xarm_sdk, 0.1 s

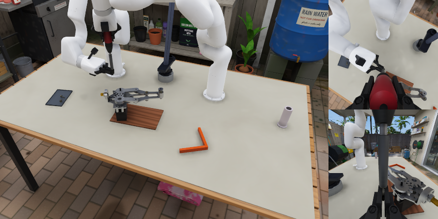R 313 -199 187, 0 99 -11, 100 0 0, 4. L 316 -175 384, -32 -19 -93, -51 86 0, 37. Camera 1285 499 881, -72 -28 -64, -37 93 0
right.set_servo_cartesian([313.0, -198.7, 187.4, 180.0, -83.7, 90.0])
right.set_gripper_position(40)
left.set_servo_cartesian([316.1, -175.1, 384.2, -179.8, -22.2, -149.5])
left.set_gripper_position(354)

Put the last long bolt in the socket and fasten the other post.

right.set_servo_cartesian([313.2, -199.1, 188.5, 180.0, -83.7, 90.0])
right.set_gripper_position(173)
left.set_servo_cartesian([315.8, -174.2, 385.5, -180.5, -21.9, -149.2])
left.set_gripper_position(267)
